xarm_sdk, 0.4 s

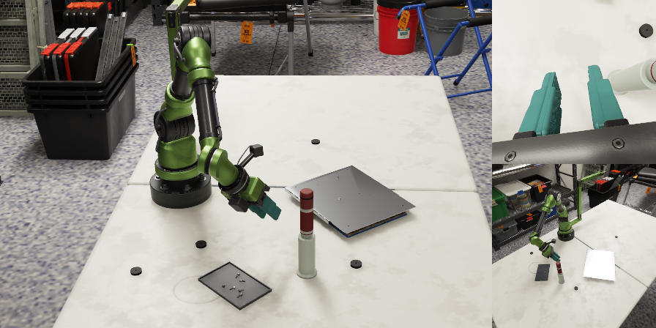R 273 -293 129, 50 36 -79, 80 -54 26, 30. Camera 422 -1718 1019, -12 87 -47, 99 11 -4
arm.set_servo_cartesian([273.2, -292.6, 128.7, 162.1, -33.9, 66.3])
arm.set_gripper_position(272)

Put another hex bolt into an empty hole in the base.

arm.set_servo_cartesian([226.5, -347.6, 73.9, 175.3, -21.8, 64.4])
